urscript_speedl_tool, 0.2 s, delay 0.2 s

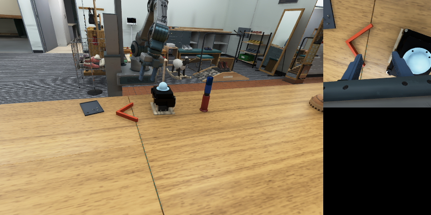R -60 274 825, -25 97 6, 81 18 56, 58. Base. Camera 458, 3 47 88, 100 -6 0

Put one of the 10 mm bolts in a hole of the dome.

speedl(in_tool([0.047, -0.148, 0.109, 0.23, 0.42, -0.47]), a=5)
rq_move(151)
set_base([0.000, 0.000, 0.00])
